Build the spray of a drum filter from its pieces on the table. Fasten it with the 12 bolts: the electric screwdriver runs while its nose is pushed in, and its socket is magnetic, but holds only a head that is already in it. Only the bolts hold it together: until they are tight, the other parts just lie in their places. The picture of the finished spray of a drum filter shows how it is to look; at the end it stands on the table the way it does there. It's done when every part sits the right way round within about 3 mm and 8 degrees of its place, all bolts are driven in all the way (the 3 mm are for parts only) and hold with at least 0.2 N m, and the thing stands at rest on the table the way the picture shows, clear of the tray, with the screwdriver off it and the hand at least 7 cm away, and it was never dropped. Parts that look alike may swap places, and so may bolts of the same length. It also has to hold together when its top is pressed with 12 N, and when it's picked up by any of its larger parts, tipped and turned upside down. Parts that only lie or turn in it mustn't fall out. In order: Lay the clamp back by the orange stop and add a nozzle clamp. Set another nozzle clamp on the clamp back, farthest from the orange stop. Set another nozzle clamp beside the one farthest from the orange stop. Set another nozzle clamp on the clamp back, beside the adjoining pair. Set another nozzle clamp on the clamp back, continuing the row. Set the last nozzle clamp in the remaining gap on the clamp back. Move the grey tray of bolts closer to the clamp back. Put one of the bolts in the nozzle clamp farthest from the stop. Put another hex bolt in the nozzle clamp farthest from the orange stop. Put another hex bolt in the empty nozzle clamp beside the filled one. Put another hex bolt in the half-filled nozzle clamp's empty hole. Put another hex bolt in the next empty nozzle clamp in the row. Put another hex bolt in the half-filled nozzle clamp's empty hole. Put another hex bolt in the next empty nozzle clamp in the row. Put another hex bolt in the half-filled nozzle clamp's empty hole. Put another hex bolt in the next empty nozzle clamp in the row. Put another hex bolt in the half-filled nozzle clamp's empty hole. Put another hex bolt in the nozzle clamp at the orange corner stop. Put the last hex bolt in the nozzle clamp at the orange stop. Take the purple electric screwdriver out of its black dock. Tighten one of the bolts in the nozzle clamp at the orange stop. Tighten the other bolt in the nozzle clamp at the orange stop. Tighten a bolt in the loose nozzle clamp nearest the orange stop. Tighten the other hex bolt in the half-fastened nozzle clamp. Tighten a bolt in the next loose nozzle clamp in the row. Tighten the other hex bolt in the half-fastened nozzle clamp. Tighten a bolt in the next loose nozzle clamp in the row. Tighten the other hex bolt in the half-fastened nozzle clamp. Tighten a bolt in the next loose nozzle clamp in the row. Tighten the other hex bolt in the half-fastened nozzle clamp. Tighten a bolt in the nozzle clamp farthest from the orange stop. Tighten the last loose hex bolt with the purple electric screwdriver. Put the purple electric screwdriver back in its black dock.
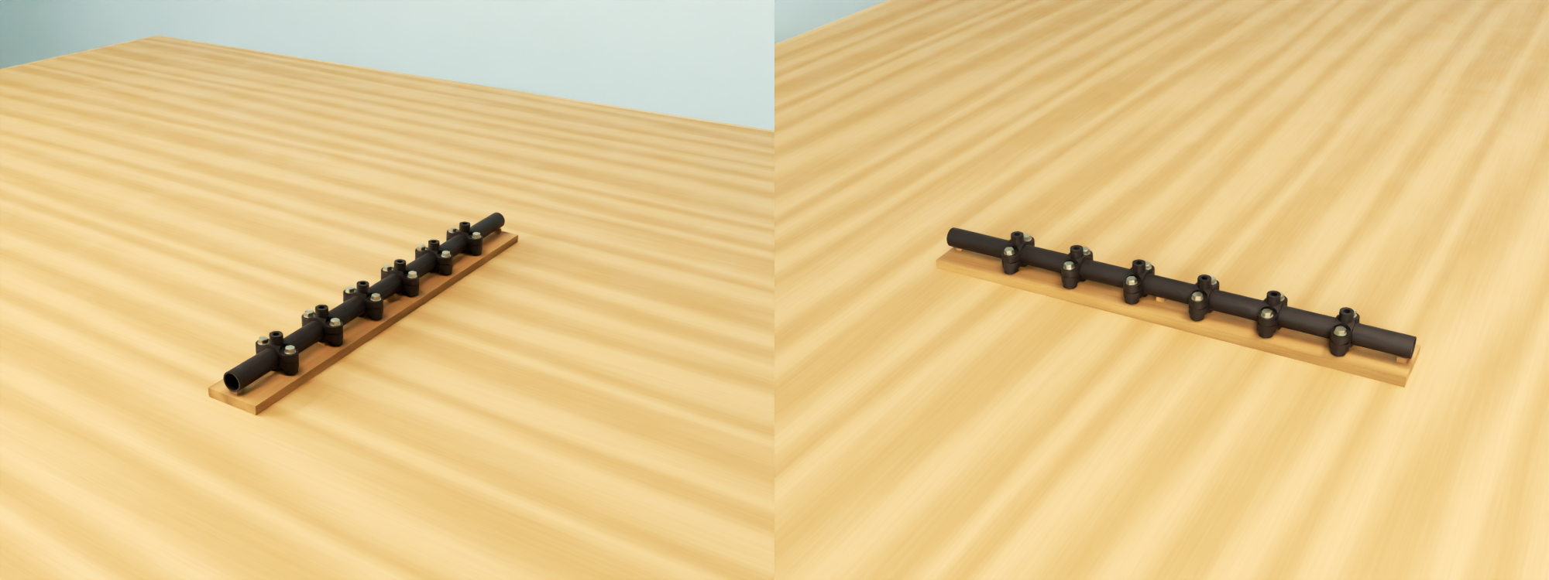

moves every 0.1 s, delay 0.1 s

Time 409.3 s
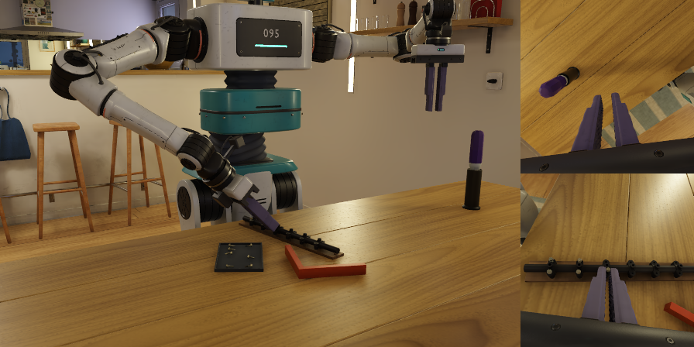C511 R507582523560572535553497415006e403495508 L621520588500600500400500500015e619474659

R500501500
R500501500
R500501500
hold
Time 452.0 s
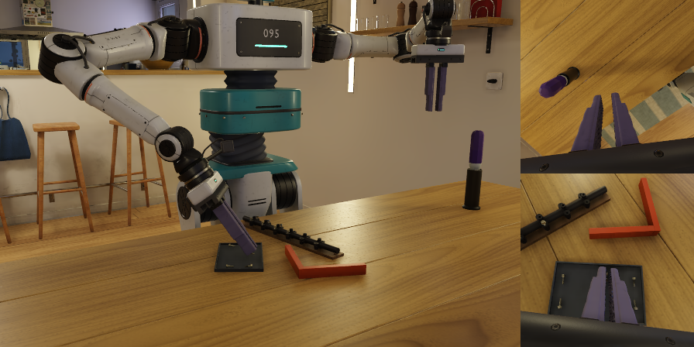C511 R497581489552585492496493400006e398486509 L621520588500600500400500500015e619474659

R508488509490493512500
R509491511489492513500
R510493512489492514500
R511494512490493514500
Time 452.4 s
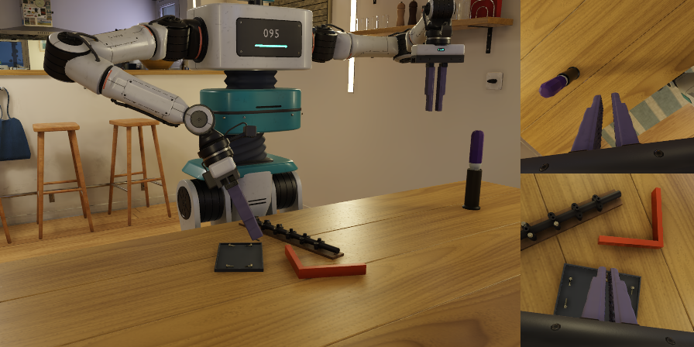C511 R501577494536592483511478403006e405487504 L621520588500600500400500500015e619474659

R511495512491493514500e537501483
R510496513491492514500
R510496514491491515500
R510497515492492515500
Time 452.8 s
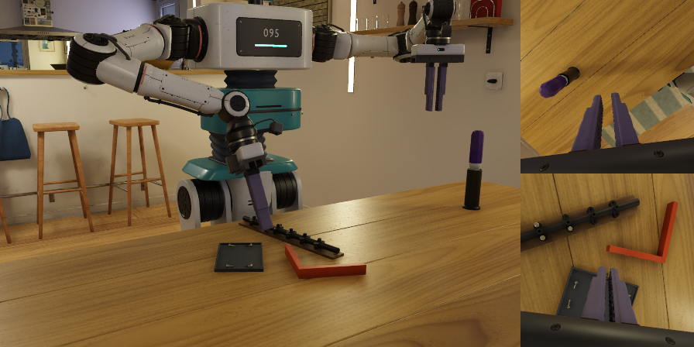C511 R505575500518594473528468409006e423488497 L621520588500600500400500500015e619474659

R511497514493492515500
R510498513494492516500
R510497513494492516500e554498498
R511497514494492516500
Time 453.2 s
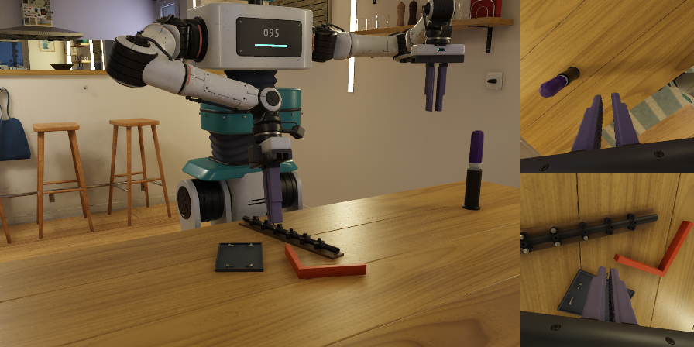C511 R509574505502594465544468416006e446488495 L621520588500600500400500500015e619475659

R511498514494492516500
R510499514495492516500
R510499514495493516500
R511500514496493516500
